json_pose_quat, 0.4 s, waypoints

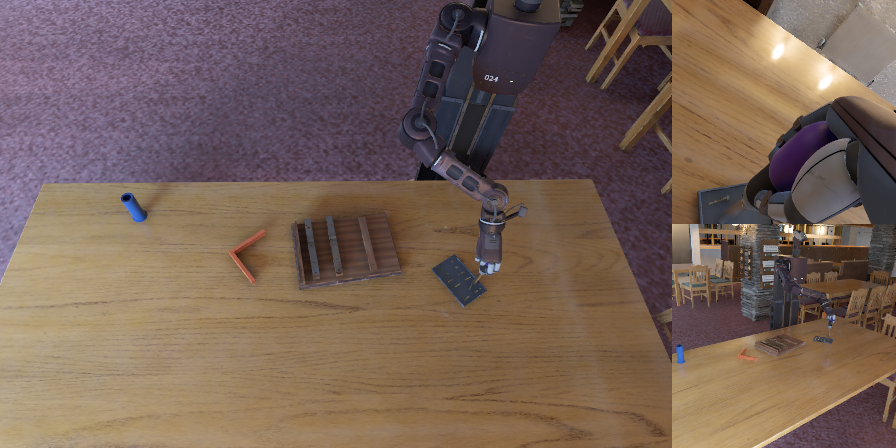R 568 59 154, -2 14 -99, 100 9 -1, 22, tips 13 21 104, 19 55 104, 6 57 104, -8 36 47, -18 35 43. Base. Camera 1159 -260 1180, -52 -10 -85, -22 98 2
{"arm": {"position": [0.568, 0.059, 0.154], "rotation": [0.053, -0.672, -0.737, -0.044], "gripper": 0.022, "thumb": [0.013, 0.021, 0.104], "index": [0.019, 0.055, 0.104], "middle": [0.006, 0.057, 0.104], "ring": [-0.008, 0.036, 0.047], "little": [-0.018, 0.035, 0.043]}, "base": [0.000, 0.000, 0.000]}

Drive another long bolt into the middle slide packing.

{"arm": {"position": [0.584, 0.042, 0.155], "rotation": [0.062, -0.503, -0.862, -0.032], "gripper": 0.008, "thumb": [0.013, 0.036, 0.100], "index": [0.019, 0.050, 0.103], "middle": [0.006, 0.048, 0.100], "ring": [-0.009, 0.036, 0.047], "little": [-0.017, 0.034, 0.043]}}
